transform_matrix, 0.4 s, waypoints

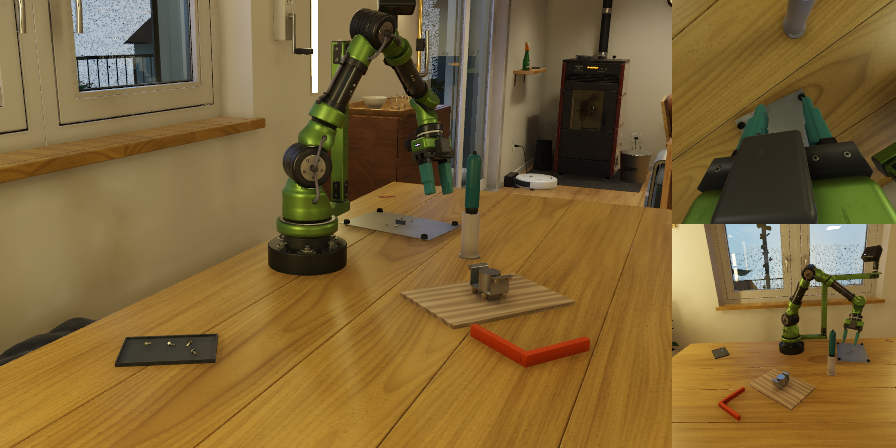R 182 322 881, 29 -25 -92, -42 -90 11, 50. Camera 716 -1305 1244, -43 87 -26, 90 45 1
matrix: 0.859 -0.422 0.290 0.182 -0.357 -0.900 -0.251 0.322 0.367 0.112 -0.923 0.881; gripper: 0.050

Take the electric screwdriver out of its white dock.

matrix: 0.609 -0.464 0.644 0.224 -0.323 -0.886 -0.332 0.264 0.724 -0.006 -0.689 0.915
